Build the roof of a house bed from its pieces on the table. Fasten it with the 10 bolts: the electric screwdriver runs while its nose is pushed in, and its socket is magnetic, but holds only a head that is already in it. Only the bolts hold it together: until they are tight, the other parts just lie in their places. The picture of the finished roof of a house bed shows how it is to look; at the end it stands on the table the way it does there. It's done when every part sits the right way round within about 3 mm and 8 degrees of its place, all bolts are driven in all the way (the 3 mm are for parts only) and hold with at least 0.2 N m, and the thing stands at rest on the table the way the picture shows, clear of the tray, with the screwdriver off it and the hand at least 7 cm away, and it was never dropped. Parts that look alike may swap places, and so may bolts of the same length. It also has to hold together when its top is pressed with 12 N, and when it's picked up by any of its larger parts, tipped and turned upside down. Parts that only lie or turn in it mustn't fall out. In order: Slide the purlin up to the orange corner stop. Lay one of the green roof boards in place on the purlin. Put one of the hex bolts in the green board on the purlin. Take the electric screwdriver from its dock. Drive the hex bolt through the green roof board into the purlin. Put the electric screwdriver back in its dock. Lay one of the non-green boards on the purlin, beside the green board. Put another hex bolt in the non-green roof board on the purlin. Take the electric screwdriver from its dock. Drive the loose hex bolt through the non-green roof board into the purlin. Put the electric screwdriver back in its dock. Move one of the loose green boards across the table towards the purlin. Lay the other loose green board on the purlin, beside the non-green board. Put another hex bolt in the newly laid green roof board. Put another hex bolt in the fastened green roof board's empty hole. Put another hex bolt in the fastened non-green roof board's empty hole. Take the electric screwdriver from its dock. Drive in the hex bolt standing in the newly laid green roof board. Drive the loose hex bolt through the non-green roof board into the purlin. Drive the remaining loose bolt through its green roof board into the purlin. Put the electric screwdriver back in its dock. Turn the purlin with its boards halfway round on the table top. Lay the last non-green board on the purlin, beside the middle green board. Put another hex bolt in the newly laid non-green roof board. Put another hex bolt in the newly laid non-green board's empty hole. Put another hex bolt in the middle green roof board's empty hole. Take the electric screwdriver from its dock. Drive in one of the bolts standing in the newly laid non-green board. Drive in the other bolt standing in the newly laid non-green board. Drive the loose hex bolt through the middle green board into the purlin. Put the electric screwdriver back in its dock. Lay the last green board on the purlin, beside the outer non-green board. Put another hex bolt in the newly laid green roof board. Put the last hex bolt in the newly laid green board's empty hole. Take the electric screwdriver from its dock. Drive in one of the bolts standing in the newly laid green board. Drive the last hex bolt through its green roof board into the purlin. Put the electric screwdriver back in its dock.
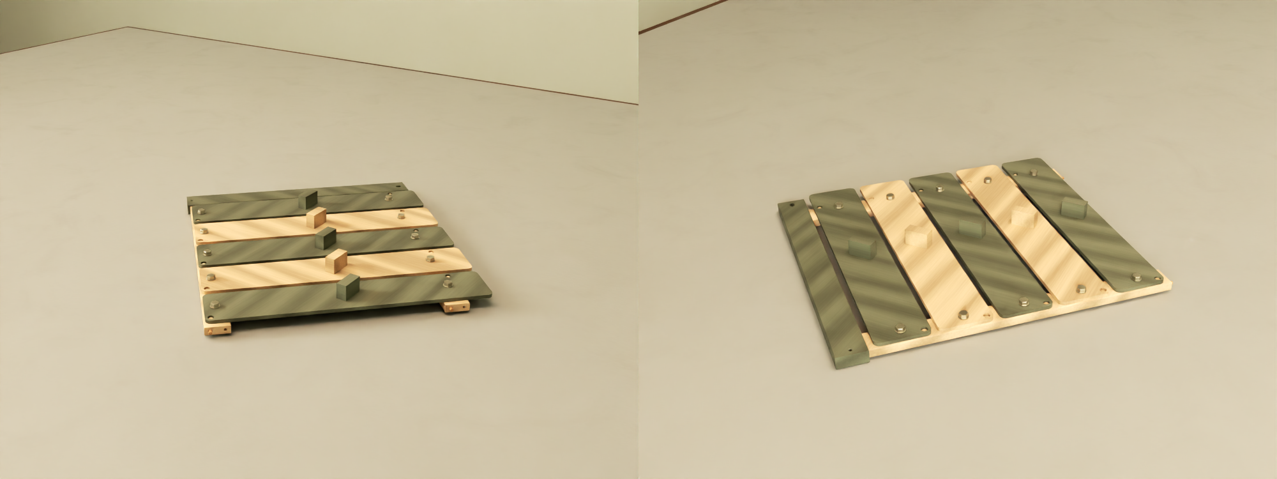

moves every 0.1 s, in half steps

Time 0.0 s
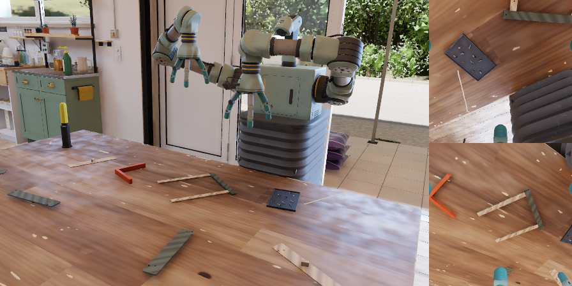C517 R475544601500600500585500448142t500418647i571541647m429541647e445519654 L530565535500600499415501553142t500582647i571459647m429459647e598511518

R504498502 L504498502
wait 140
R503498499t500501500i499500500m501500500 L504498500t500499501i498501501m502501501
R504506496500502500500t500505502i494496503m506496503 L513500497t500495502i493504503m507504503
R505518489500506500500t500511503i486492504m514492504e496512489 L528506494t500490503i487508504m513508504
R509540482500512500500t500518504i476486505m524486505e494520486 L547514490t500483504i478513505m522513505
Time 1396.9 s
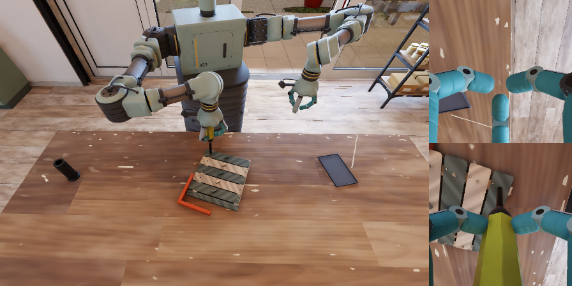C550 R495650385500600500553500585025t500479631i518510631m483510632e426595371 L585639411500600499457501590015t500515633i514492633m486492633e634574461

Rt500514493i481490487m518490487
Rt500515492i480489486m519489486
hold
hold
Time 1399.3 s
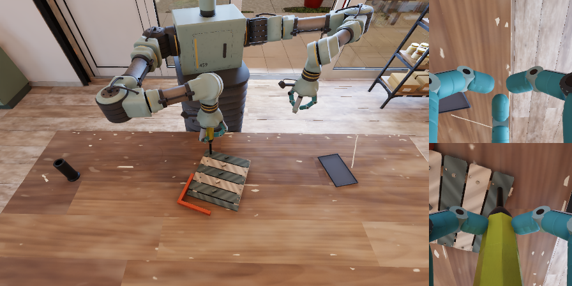C550 R494651385500600500553500585025t500479631i518510631m483510632e426596371 L585639411500600499457501590015t500515633i514492633m486492633e634574461

R494528502
hold
R494528502
hold
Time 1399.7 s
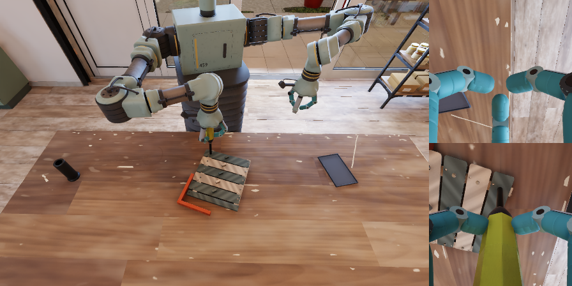C550 R494651385500600500553500585025t500479631i518510631m483510632e426596371 L585639411500600499457501590015t500515633i514492633m486492633e634574461

hold
hold
hold
R492528503
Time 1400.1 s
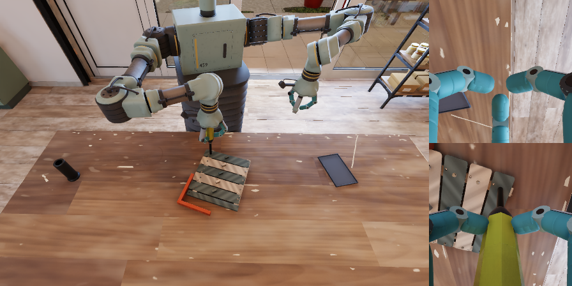C550 R494651385500600500552500585025t500479631i518510632m483511632e426596371 L585639411500600499457501590015t500515633i514492633m486492633e634574461

R494530502
R496532501i481490487
Rm518489487
hold
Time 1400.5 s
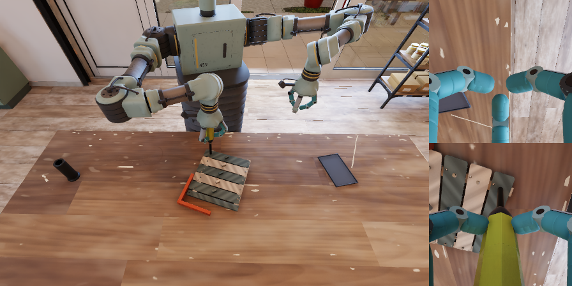C550 R494651385500600500553500585025t500479631i518510632m483511631e426596371 L585639411500600499457501590015t500515633i514492633m486492633e634574461

hold
hold
hold
hold
hold
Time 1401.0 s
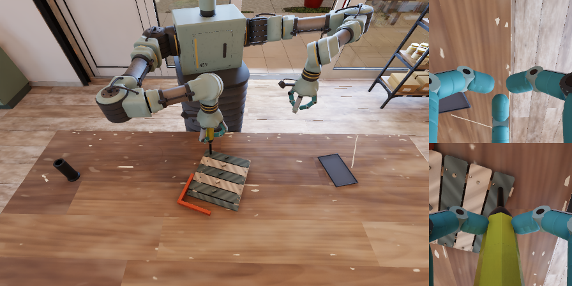C550 R494651385500600500553500585025t500479631i518510632m484511631e426596371 L585639411500600499457501590015t500515633i514492633m486492633e633574461

hold
hold
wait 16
R494526502t500513493i482490488m516489488
R495514503t500512494i483491489m515490489
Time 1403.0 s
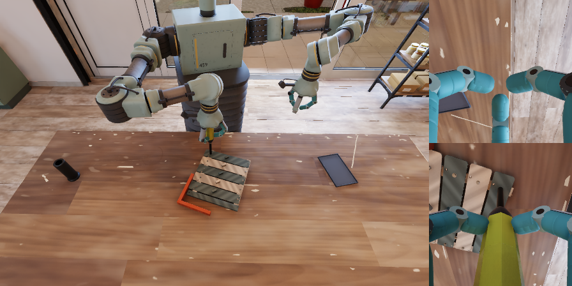C550 R494651385500600500553500585025t500479631i518510632m484511632e426596371 L585639411500600499457501590015t500515633i514492633m486492633e633574461

R495504503
R497496502t500511494i484491490m514491490
R498492504
R496494505
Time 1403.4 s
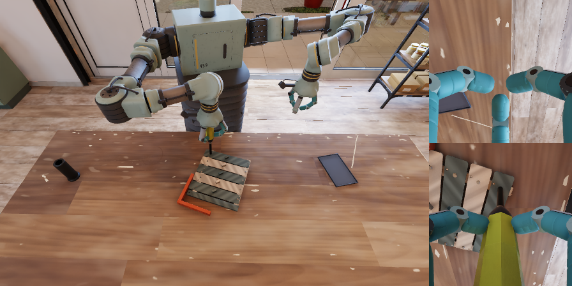C550 R494650385499600501553500585025t500479632i518510632m483511632e426595371 L585639410500600499457501590015t500515633i514492633m486492633e634574461

Rt500510494i485492490
R497500502
Rm514492490
hold
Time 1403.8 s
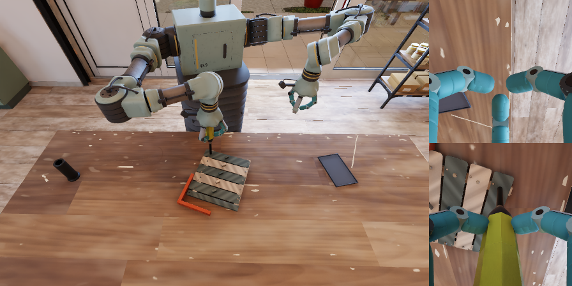C550 R494649385499600500553500585025t500479632i518510632m483510632e426595371 L585639410500600499457501590015t500515633i514492633m486492633e634574461

hold
hold
hold
Ri486492490
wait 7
Ri486491490
hold
hold
hold
hold
R491500497504500495500
R484500491508500490500
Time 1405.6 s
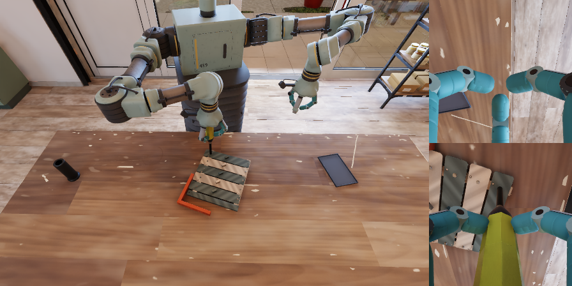C550 R494649385500600501553499585025t500479632i518510632m483510632e425595371 L585639410499600499457501590015t500515633i514492633m486492633e634574461

R475502483517500482500
R468504478522500476500
R462506472526500471500
R460508472527500468500
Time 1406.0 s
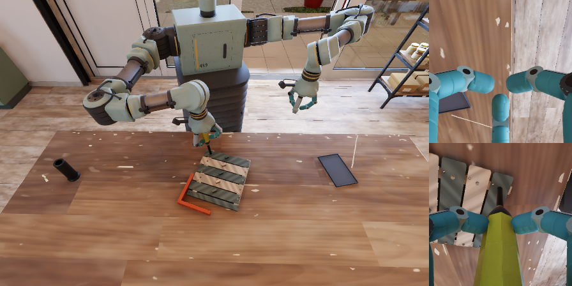C550 R490650381514598513551481584025t500479632i517510632m483510632e412601375 L585639410500600499457501590015t500515633i514492633m486492633e634574461

R462510472525500469500m514493490
R466512474524500472500
R476508482518500481500
R484500491511500488500
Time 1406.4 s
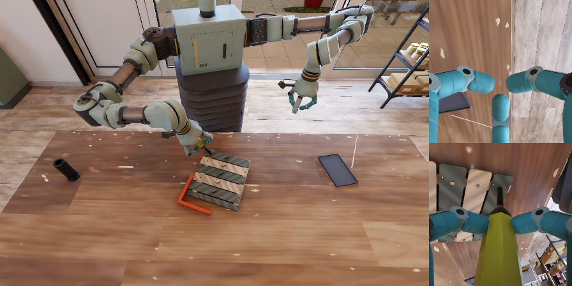C550 R485652377531591527546461579025t500479632i517510632m483510632e399608381 L585639410500600499457501590015t500515633i514492633m486492633e634574461

R492490498
R497482502
R502478506496500505500
R509478511492500510500
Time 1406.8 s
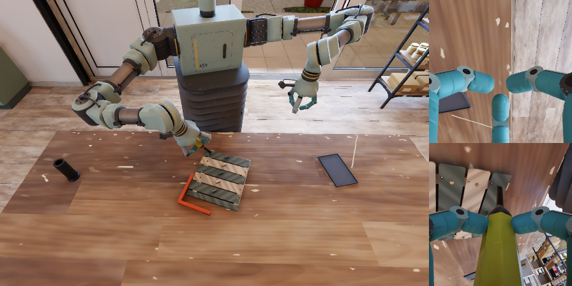C550 R483650377533590529545457578024t500479632i518510632m483510632e398608382 L585639410500600499457501590015t500515633i514492633m486492633e634574461

R518470517487500516500
R527462523481500522500
R533452528477500527500
R535448532474500529500
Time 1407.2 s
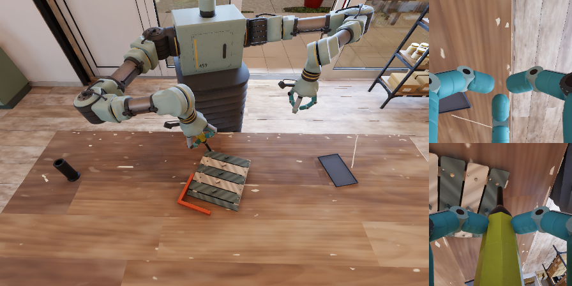C550 R488644380521596519550473582024t500479632i518510632m483510632e407600377 L585639410500600499457501590015t500515633i514492633m486492633e634574461

R534444533474500529500
R531448532476500528500
R524458525481500522500
R514472517485500517500
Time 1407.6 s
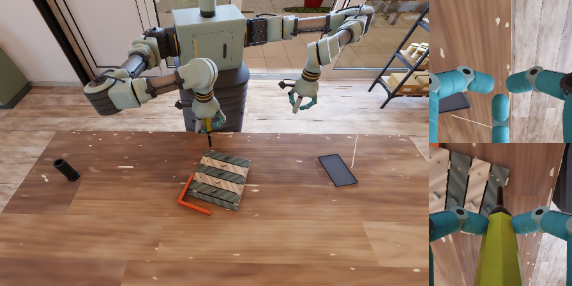C550 R493636385503600504553495585024t500479632i518510632m483511632e423587372 L585639410500600499457501590015t500515633i514492633m486492633e634574461

R506488508
R501500504
R497506502
R498504501
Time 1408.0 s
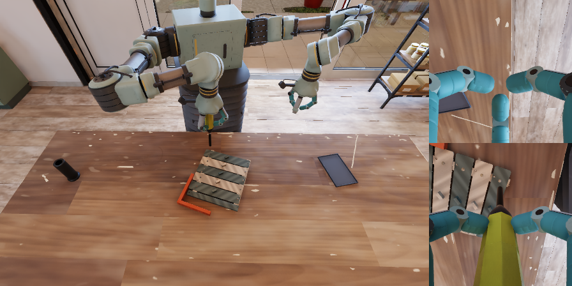C550 R494635386499600500553500585024t500479632i518510632m483511632e427584371 L585639410500600499457501590015t500515633i514492633m486492633e634574461

R498500501
hold
hold
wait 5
R498496501
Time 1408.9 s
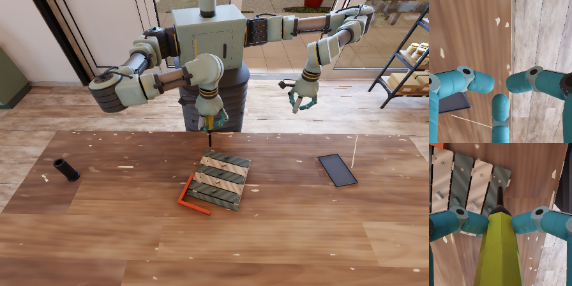C550 R494636385499600500553500585024t500479632i518510632m483511632e427585371 L585639410500600499457501590015t500515633i514492633m486492633e634574461

R507498496500504500500
R516498487500510500500
R533500471500518500500
R547502455500526500500
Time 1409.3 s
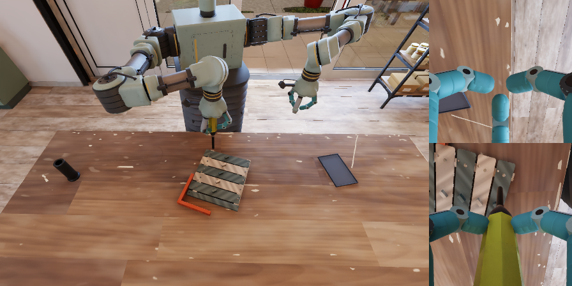C550 R499636382499600500559500580024t500479632i518510632m483511632e429585371 L585639410500600499457501590015t500515633i514492633m486492633e634574461

R561504440500534500500
R568506433500538500500i487490489
R572504428497540499500
R572504428497540499500
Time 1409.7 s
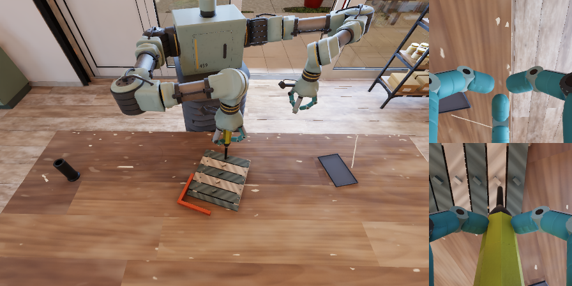C550 R512638368499600501577500563024t500479632i518510632m484511632e441586370 L585639410500600499457501590015t500515633i514492633m486492633e634574461

R564502438497538499500
R553502450499532498500m514493491
R537500466499522498500
R522498478499512498500
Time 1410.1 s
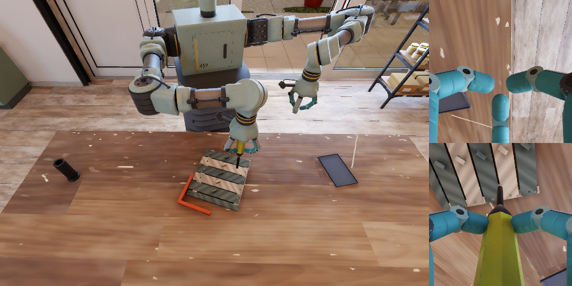C550 R522639359499600501588500548024t500479632i518509632m484511632e452586370 L585639410500600499457501590015t500515633i514492633m486492633e634574461

R508496490t500510494
Ri486491490m513492491
hold
hold
hold
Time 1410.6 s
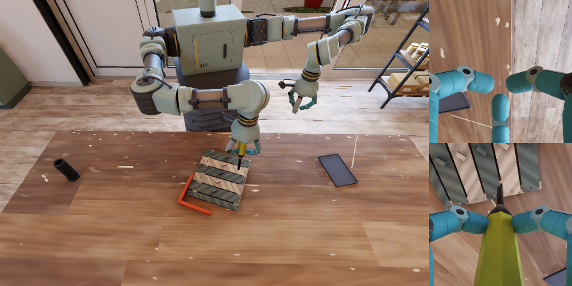C550 R523639358499600501588500547024t500479632i518509632m484511632e454586370 L585639410500600499457501590015t500515633i514492633m486492633e634574461

hold
Rm512493491
hold
hold
hold
Ri487492490
hold
Rm512492491
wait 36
R497500502
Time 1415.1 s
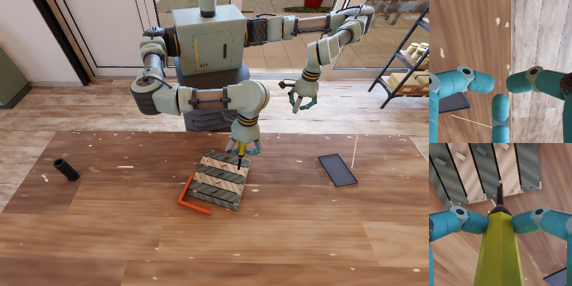C550 R523639358499600500588500547024t500479632i518509632m484511632e454586370 L585639410500600499457501590015t500515633i514492633m486492633e634574461

R498504504499502498500
R499510503i486492490
R499516503
R498518501
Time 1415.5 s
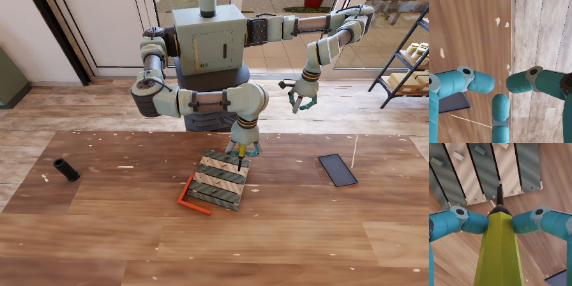C550 R523642358500600500589500546024t500479632i518510632m484510632e454588370 L585639410500600499457501590015t500515633i514492633m486492633e634574461

R499516503m512492491
R499510503
R499504503
R497500502
